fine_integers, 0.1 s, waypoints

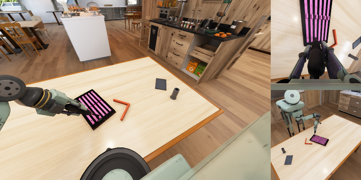R 570 106 163, 15 -39 -91, 33 -85 42, 31. Base. Head -26 45. Camera 229 -35 548, 63 -31 -71, -44 -90 0
57006,10641,16341,26673,5049,1070,3060,0,0,0,-4557,7870

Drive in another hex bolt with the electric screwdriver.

56969,9879,17447,27692,5249,805,53,-9,-31,9,-4402,7871
